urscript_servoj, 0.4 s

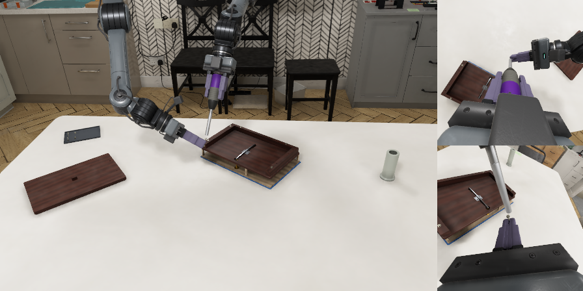R joints 10 1 4 39 -57 -12 108, 424 -43 152, 32 79 -52, 88 -5 46, 2. L joints -23 1 -25 109 1 -54 -11, 356 23 285, 46 -33 -83, -54 -84 3, 35. Torso joints 745. Base. Camera 1465 -169 812, -83 15 -54, 20 98 -5
servoj([0.1718, 0.0212, 0.0618, 0.6825, -0.9900, -0.2130, 1.8821]) # right
rq_move(251) # right
servoj([-0.3971, 0.0245, -0.4391, 1.8983, 0.0105, -0.9442, -0.1992]) # left
rq_move(160) # left
set_torso([0.745])
set_base([0.000, 0.000, 0.0000])

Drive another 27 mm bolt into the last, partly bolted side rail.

servoj([0.1683, 0.0207, 0.0630, 0.6911, -0.9912, -0.2169, 1.8860]) # right
rq_move(255) # right
servoj([-0.3939, 0.0234, -0.4402, 1.8731, 0.0106, -0.9209, -0.1986]) # left
rq_move(187) # left
